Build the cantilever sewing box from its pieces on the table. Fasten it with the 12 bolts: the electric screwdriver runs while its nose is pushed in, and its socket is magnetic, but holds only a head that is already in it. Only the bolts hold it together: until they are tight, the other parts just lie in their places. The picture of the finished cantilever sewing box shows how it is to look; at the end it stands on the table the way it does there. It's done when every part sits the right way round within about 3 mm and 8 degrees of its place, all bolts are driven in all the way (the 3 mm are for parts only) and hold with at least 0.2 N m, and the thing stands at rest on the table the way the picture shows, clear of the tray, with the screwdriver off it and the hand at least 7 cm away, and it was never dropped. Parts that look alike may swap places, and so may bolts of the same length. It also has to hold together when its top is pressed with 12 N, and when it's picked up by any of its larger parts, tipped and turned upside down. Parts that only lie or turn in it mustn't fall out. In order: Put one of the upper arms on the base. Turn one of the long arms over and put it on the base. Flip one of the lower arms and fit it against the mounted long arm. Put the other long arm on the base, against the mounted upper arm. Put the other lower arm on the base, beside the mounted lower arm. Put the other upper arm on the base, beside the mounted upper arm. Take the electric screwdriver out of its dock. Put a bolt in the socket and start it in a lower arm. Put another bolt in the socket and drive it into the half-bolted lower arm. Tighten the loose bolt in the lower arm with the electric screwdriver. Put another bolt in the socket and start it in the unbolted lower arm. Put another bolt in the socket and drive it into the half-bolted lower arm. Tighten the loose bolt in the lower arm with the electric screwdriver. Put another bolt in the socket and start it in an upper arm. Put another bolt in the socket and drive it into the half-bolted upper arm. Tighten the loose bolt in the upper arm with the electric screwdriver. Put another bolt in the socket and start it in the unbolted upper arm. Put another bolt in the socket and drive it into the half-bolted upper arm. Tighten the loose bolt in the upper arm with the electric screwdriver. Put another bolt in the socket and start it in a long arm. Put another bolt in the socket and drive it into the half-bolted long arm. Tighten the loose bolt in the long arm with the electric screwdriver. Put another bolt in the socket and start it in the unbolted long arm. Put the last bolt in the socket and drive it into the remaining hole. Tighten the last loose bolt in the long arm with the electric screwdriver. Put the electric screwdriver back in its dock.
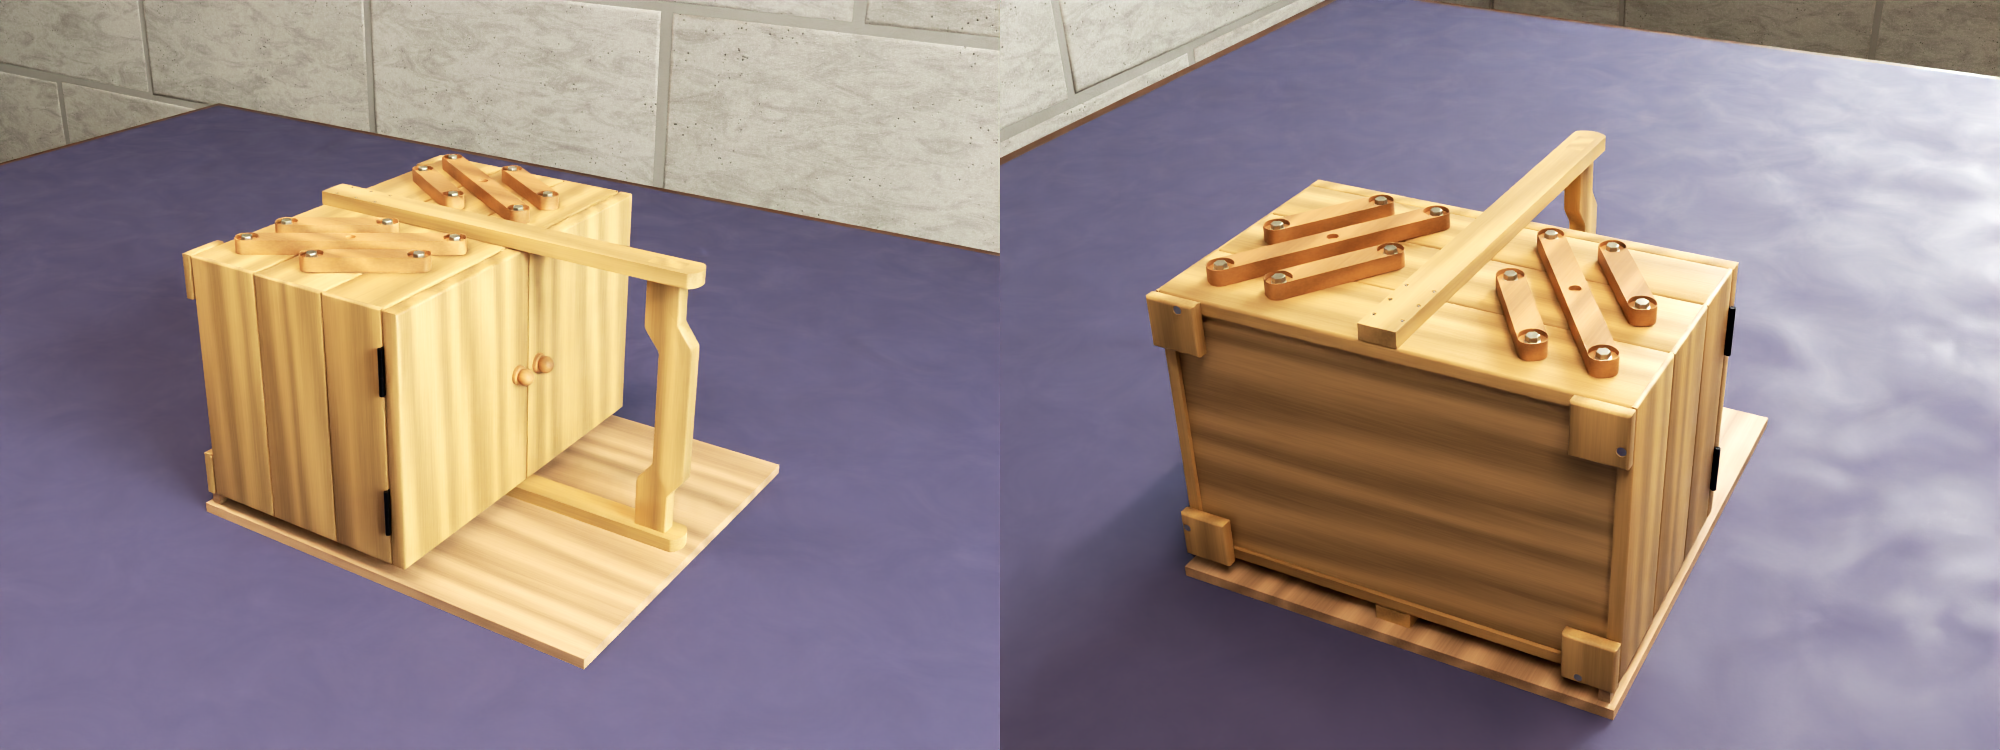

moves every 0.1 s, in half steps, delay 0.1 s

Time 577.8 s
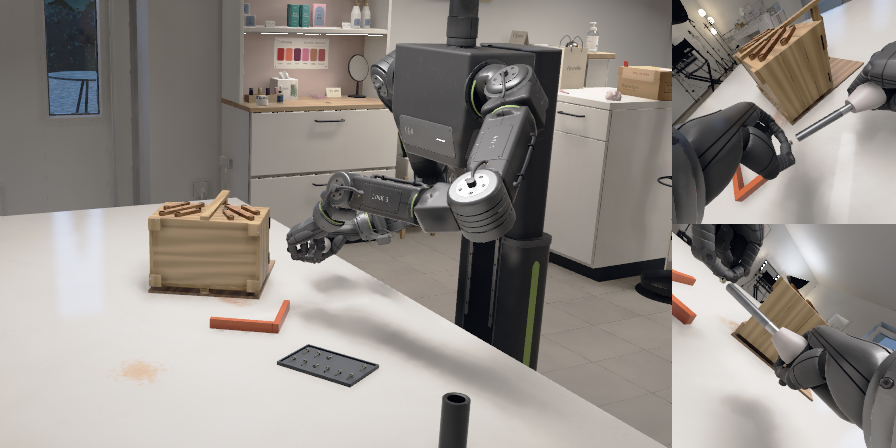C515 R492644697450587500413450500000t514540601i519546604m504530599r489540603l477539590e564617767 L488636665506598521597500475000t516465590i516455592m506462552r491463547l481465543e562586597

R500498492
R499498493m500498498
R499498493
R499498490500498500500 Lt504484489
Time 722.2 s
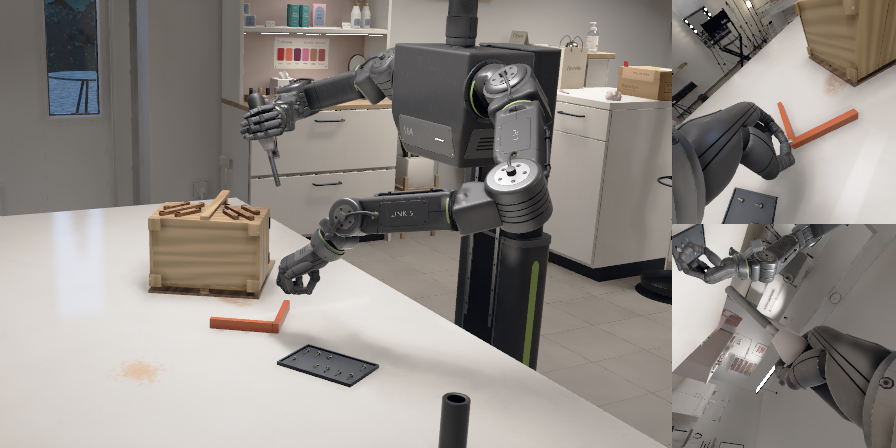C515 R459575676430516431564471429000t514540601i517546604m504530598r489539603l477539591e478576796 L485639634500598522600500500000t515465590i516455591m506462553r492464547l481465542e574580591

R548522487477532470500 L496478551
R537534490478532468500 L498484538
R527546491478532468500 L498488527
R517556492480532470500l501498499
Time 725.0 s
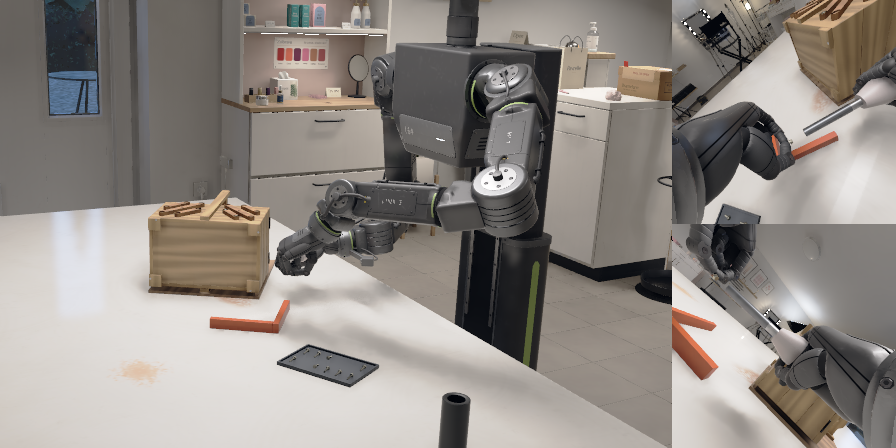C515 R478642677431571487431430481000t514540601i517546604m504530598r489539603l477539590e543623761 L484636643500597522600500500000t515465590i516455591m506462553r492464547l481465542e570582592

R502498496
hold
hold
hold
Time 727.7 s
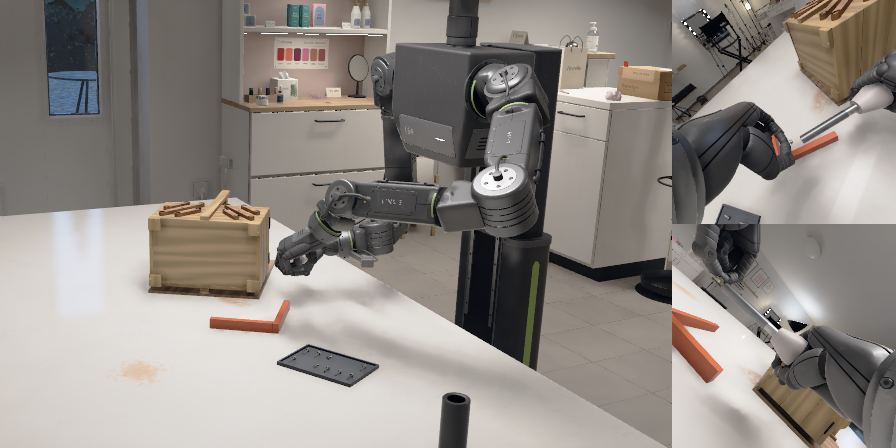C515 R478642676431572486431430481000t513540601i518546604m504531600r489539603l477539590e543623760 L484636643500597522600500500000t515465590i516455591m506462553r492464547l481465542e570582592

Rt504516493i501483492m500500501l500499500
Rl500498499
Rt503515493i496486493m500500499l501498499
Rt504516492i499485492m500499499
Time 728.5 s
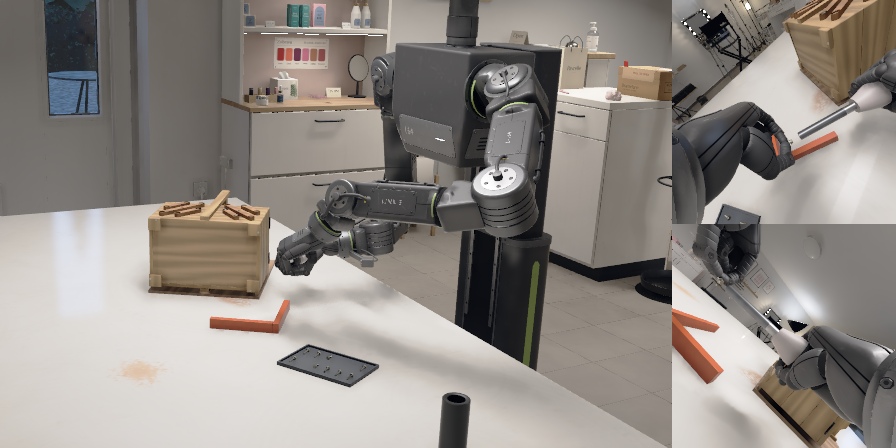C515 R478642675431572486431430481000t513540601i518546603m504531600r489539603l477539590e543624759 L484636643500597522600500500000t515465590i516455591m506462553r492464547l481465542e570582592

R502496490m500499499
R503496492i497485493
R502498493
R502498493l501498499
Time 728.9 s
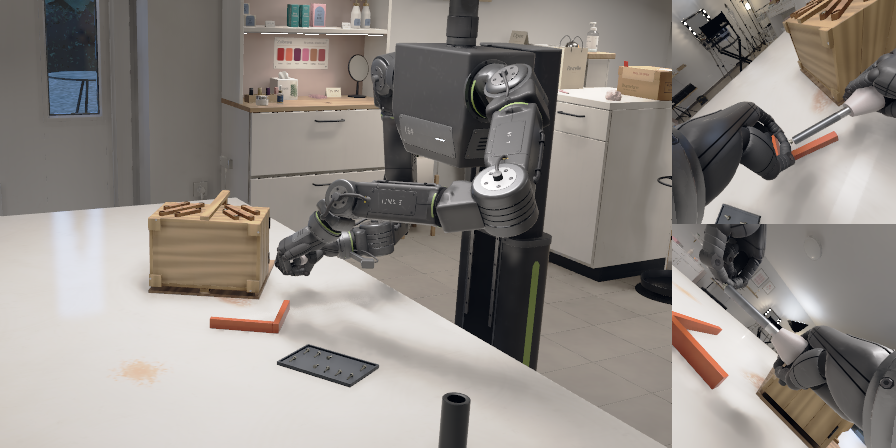C515 R478642673431572487431430481000t514540602i520545603m504530599r489539603l477539591e543624757 L484636643500597522600500500000t515465590i516455591m506462553r492464547l481465542e570582592

R500498492
R502498490
R502498490t504516493
Rm500499499
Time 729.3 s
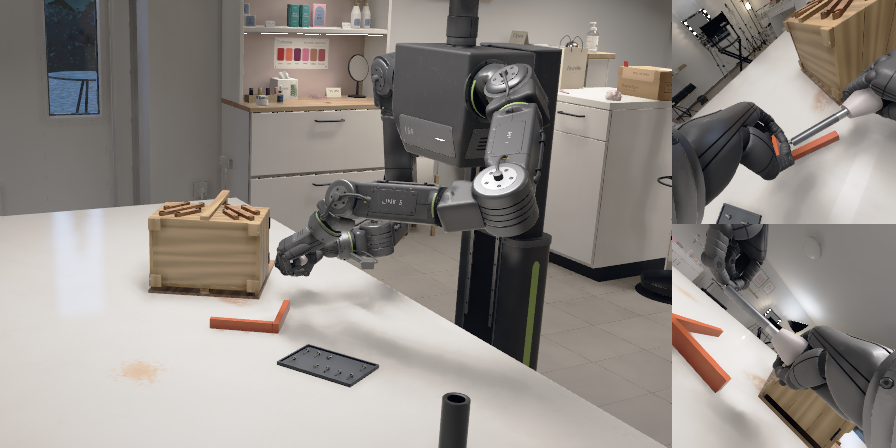C515 R478642672431571486431430481000t514540601i520545603m504530599r489539603l477539590e542624756 L484636642500598522600500500000t514465590i516455591m506462553r492464547l481465542e570582592

Rl501499500
R503498500
R503498503l502498499
hold
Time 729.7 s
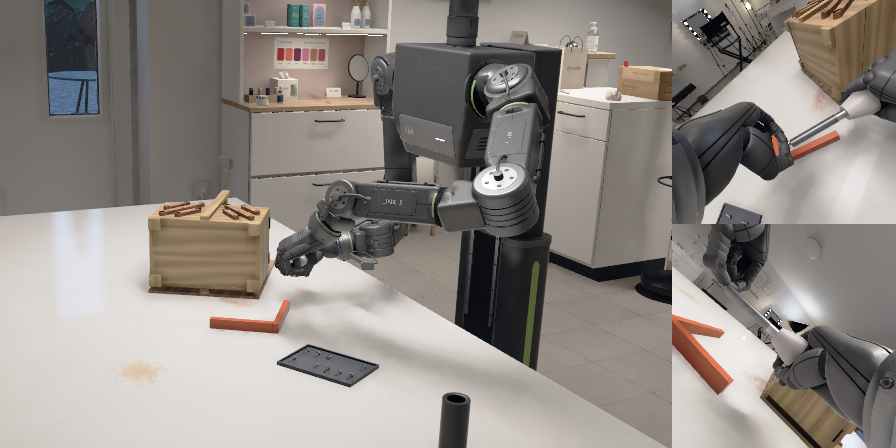C515 R478642671431571486431430481000t514540602i520545603m504530599r489539603l477539591e542624756 L484636642500598522600500500000t514465590i516455592m506462553r492464547l481465542e570582592

R503498503
hold
Ri497485492m500499499
hold
Rt505516492
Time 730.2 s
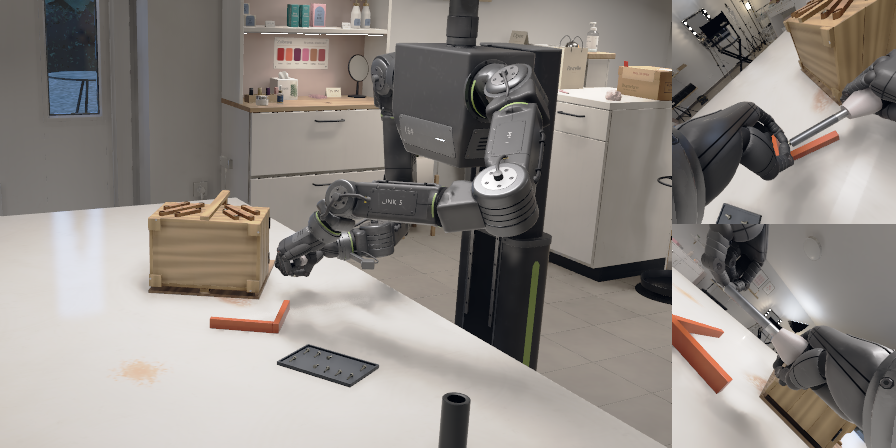C515 R478642672432571486431430481000t513540602i518545603m504530599r489539603l477538590e543624757 L484636642500597522600500500000t514465590i516455592m506462553r492464547l481465542e570582592

Rt506518492i500485493
Rt506518491l501499500
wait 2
R501498499t505517492i500484492
R502498496
R502498493
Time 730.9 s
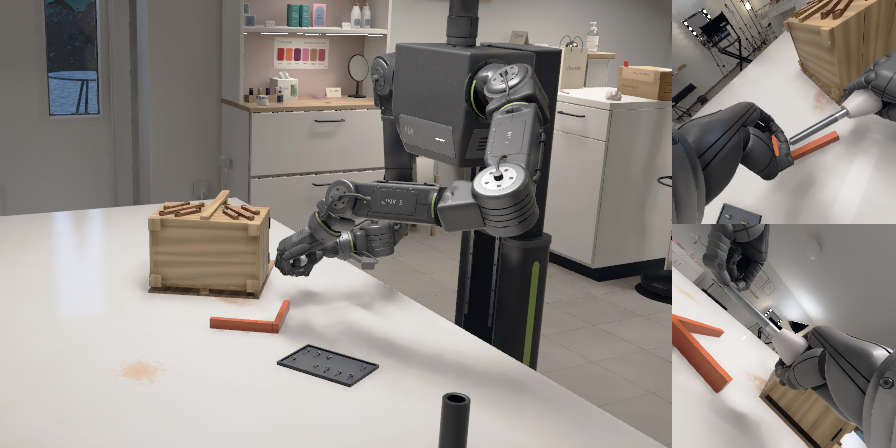C515 R478642672431571486431430481000t514540601i517546604m504530599r489539603l477539590e542624756 L484636642500598522600500500000t514465590i516455592m506462553r492464547l481465542e570582592

R502498490
hold
hold
Lt505483488
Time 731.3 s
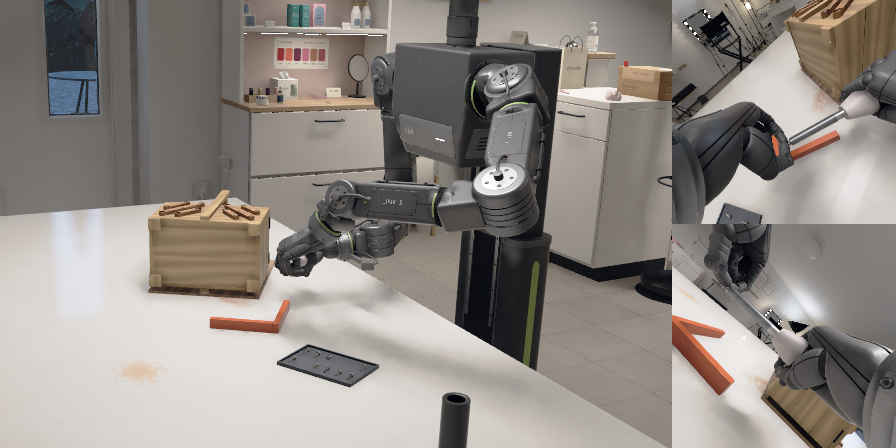C515 R478642671431571486431430481000t514540602i518546604m504530599r489539603l477539590e542624756 L484636642500598522600500500000t514465590i516455592m506462553r492464547l481465542e570582592

hold
R501496501e493502498
R503496506
R501496507
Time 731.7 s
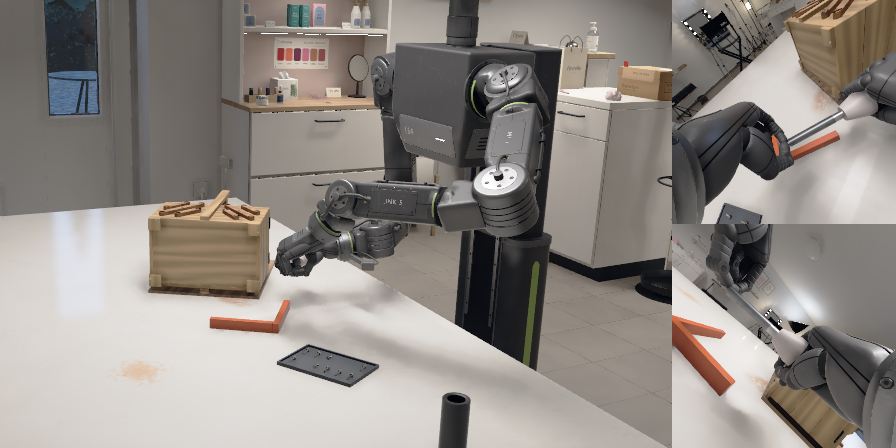C515 R478642671431571486431430481000t514540602i518546604m504530599r489539603l477539590e542624756 L484636642500598522600500500000t514465590i516455592m506462553r492464547l481465542e570582592

R501496507m500498499
hold
R501498504
hold
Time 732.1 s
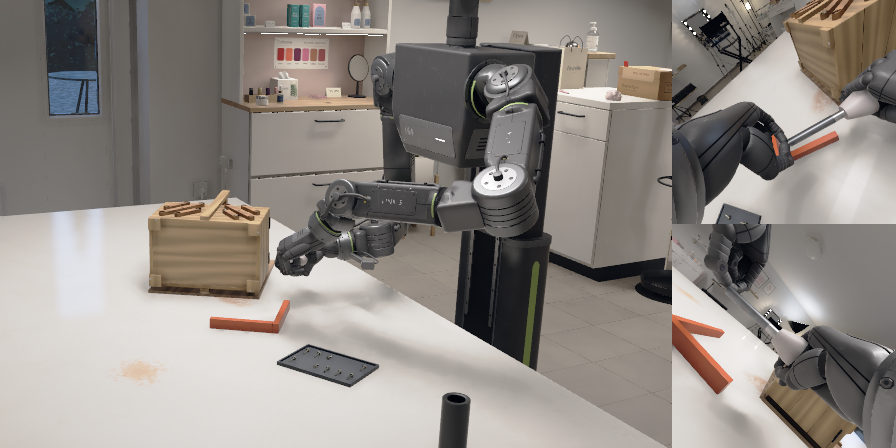C515 R478642671431571486431430481000t514540602i518546604m504530599r489539603l477538590e541624756 L484636642500597522600500500000t514465590i516455592m506462553r492464547l481465542e570582592

Rl502498499
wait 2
Rl501499500
hold
Lt503489493i503512492
Lt501497499i501503499
Lt500501500i500499500
Lt500502500i500498500
Lt500503500i500497500
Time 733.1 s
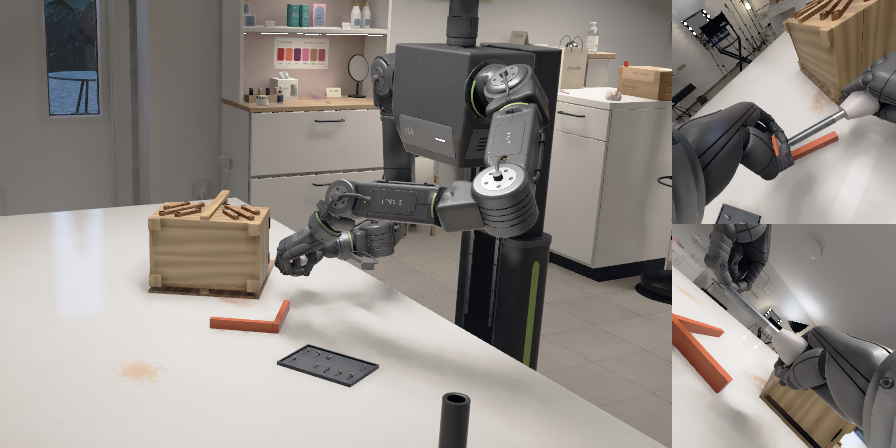C515 R478642672431571486431430481000t514540602i518546604m504530599r489539603l477539591e541624757 L484636642500597522600500500000t514465590i516454592m506462553r492464547l481465542e570582592

Lt500503500i499497500
Lt500504500i499496500
Lm500500501r500500501l500500501
Rl502499499 Lt500503500m500501504r500502502
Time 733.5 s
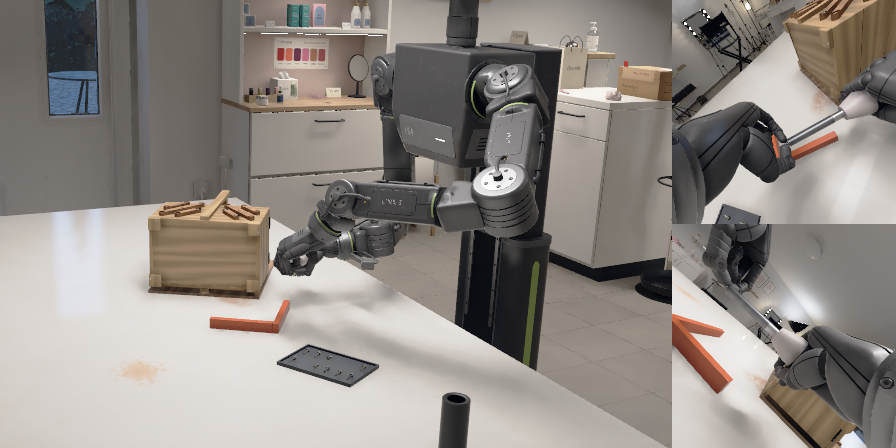C515 R478642671431572486431430481000t514540602i518546604m504530599r489539603l477539591e542624756 L484636643500597522600500500000t514469590i515450592m506462553r492464547l481465543e570582592

Lm500501506r500502505l501502504
Lm500501506r500501504l501501503
Lm499500505r500500503l501501505
Lm499500504r500500502l500501503
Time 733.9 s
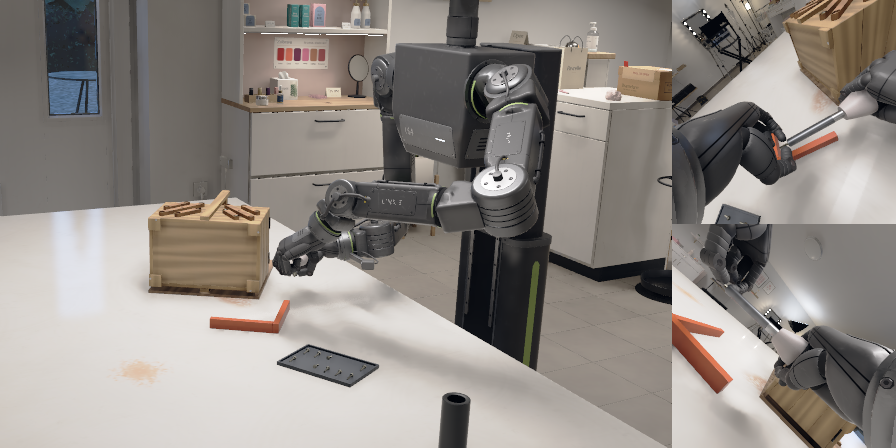C515 R478642671431572486431430481000t514540602i518546604m504530599r489539603l478538590e542624756 L484636643500597522600500500002t514471590i515449592m506464559r492466551l482466546e570582592

Lm500500502l500501503
Lm500500501r500500502
Rl500499500
Lr500500502
hold
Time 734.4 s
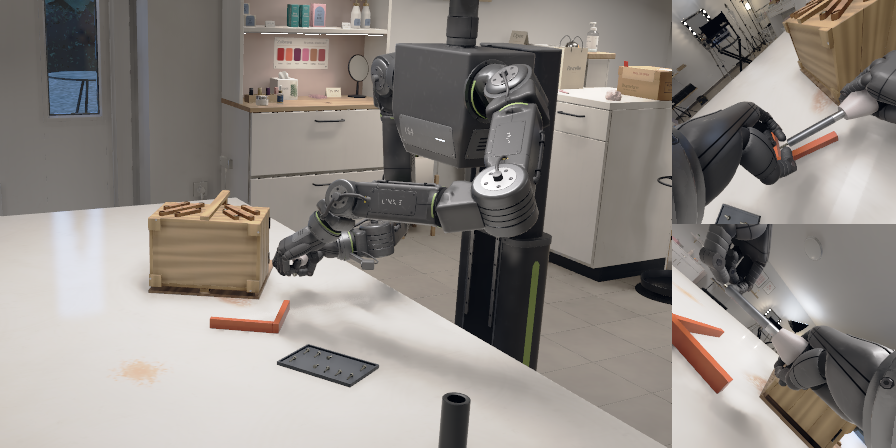C515 R478642671431572486431430481000t514540602i518546604m504530599r489539603l477539590e542624756 L484636643500597522600500500003t514472590i515449592m505464562r492466555l482467550e570582592

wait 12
Rm501498498
hold
hold
Rm500498498
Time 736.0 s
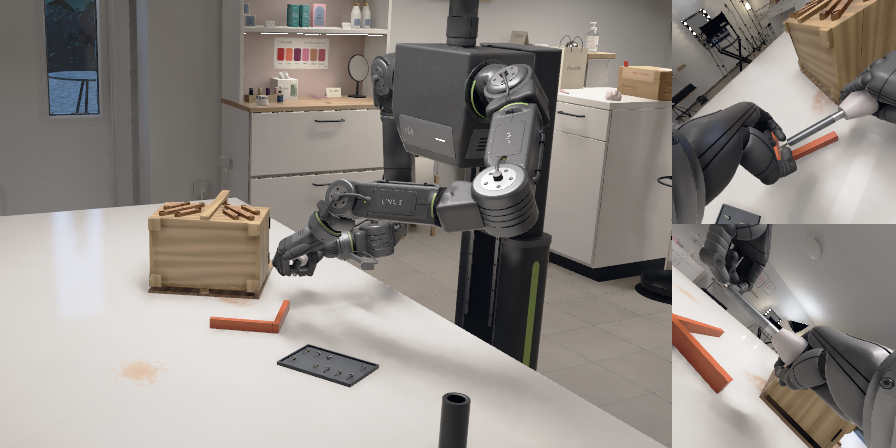C515 R478642671431572486431430481000t514540602i518546604m505529598r489539603l477539590e542624756 L484636643500597522600500500003t514472590i515449592m505464562r492466555l482467550e570582592

Rl501498499
Rm500498499
hold
Rl501499500
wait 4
Rm500499499
hold
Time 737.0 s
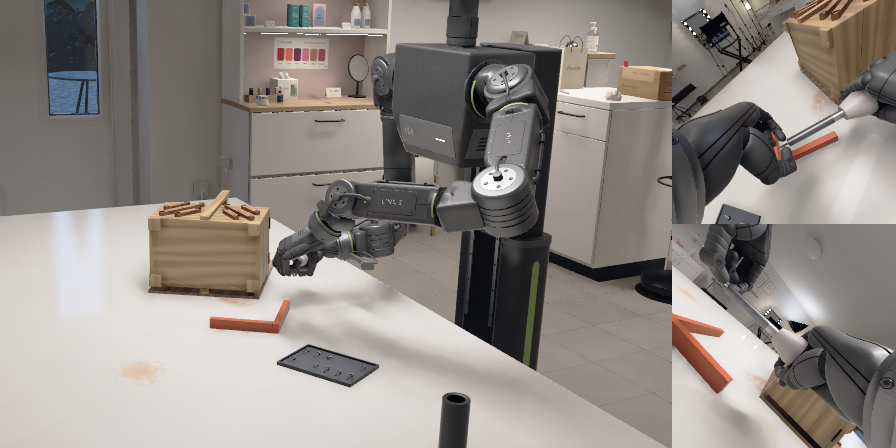C515 R478642671431572486431430481000t514540602i518546604m505529598r489539603l477539591e542624756 L484636643500597522600500500003t514472590i515449592m505464562r492466555l482467550e570582592

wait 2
L501498501
R503498506 L501492499
R503496509 L503488492
R503496511 L506484478
R502496514 L510488461
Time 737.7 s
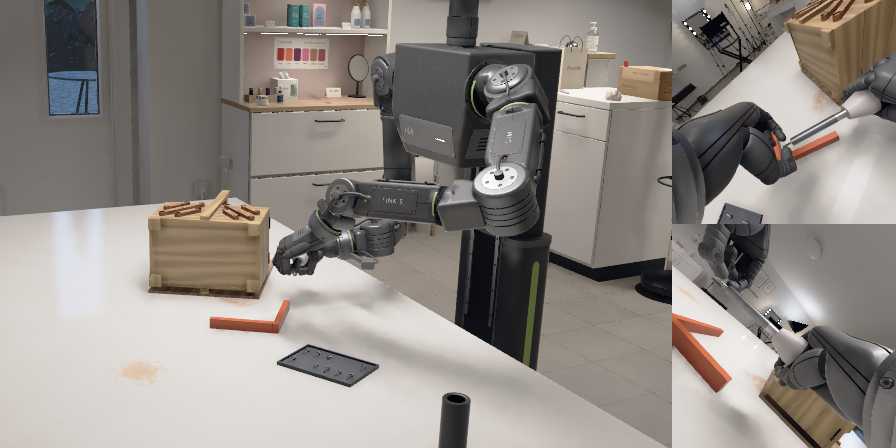C515 R478642672431572486431430481000t514540602i518546604m504529598r489539603l477539591e542624757 L484634641500597522600500500003t514472590i515449592m505464562r492466555l482467550e571581591

R502498517 L516498438
R502496520m500499500 L523512420500498500500
R501494521501498501500 L528526405
R498488521504496504500 L533536395
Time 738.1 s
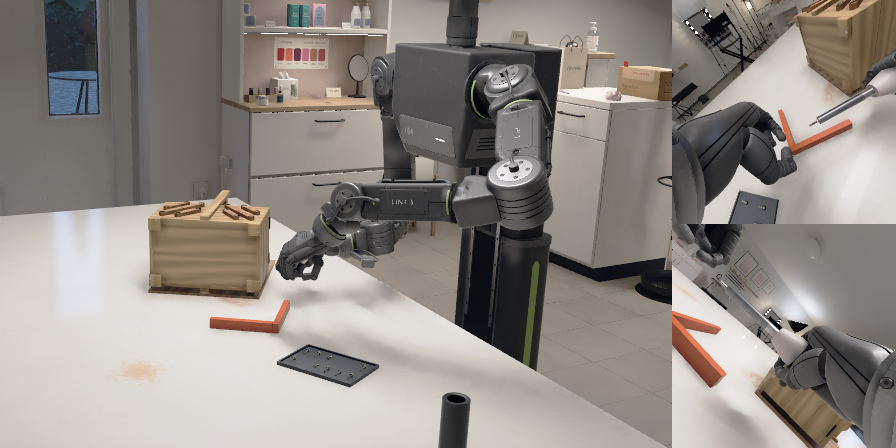C515 R478642675431571486431430481000t514540602i518546604m504529599r489539603l477539591e542624760 L487636629500597523600500500003t514472590i515449592m505464562r492466555l482467550e578577589

R497478520507490510500 L534540391499498501500e543472487
R494464517509484516500 L534540388
R491452517515476522500m500498499 L534542385
R490444515518472527500 L534542385499496501500
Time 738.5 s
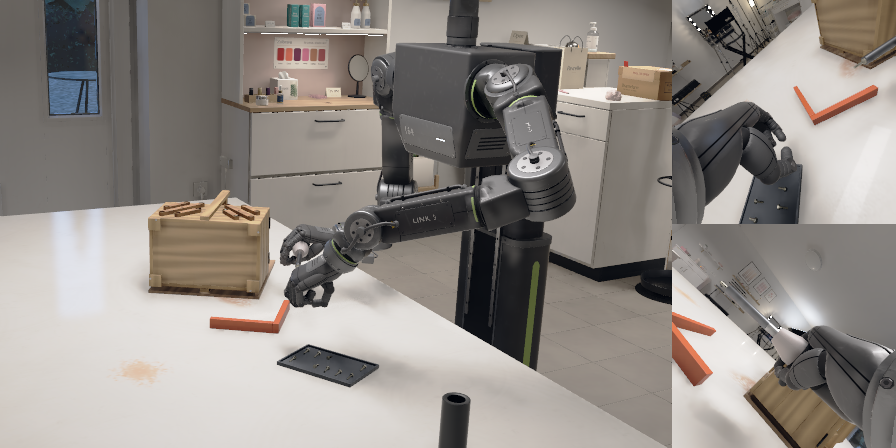C515 R477637678427567484438426472000t514540602i518546604m504529599r489539603l477539591e539623766 L493643611500597522600500501003t514472590i515449592m505464562r492466555l482467550e584573587

R488438514520470530500 L536542386
R487436512522468532500 L535542392
R487436512522468532500 L532538400
R488436514522468532500 L526532417
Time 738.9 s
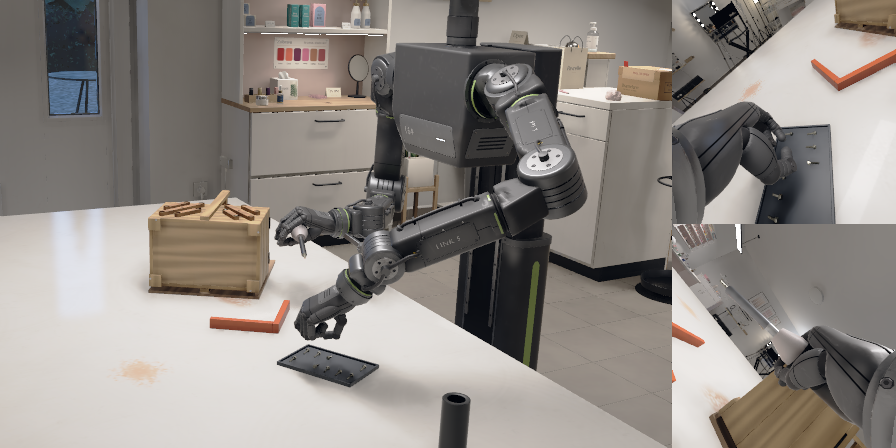C515 R475627679420556478458422453000t514540602i518546604m504529599r489539603l477538591e532621775 L498650593499597523600500502003t514472590i515449592m505464562r492466555l482467550e587573587

R488436514522468532500 L521524438
R487434515522466532500 L514516459
R485434517519466532500
R485436517519466532500e423456559
